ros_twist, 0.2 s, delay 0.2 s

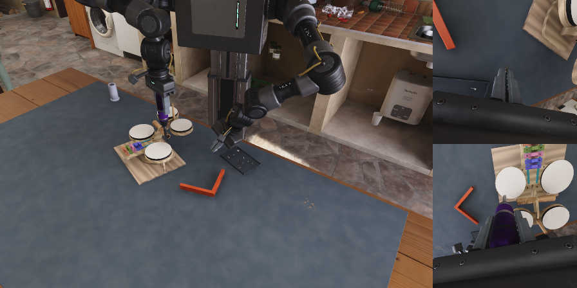R 487 -100 268, 0 0 -100, -55 -84 0, 35. L 410 64 68, -4 -50 -86, -45 -76 47, 2. Camera 1305 314 823, -76 -20 -62, -26 96 0

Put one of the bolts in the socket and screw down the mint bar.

right_twist: {linear: {x: 0.000, y: 0.000, z: 0.000}, angular: {x: 0.00, y: 0.00, z: 0.00}}
right_gripper: {position: 0.025}
left_twist: {linear: {x: 0.094, y: -0.131, z: 0.040}, angular: {x: -0.87, y: -0.80, z: -0.82}}
left_gripper: {position: 0.003}
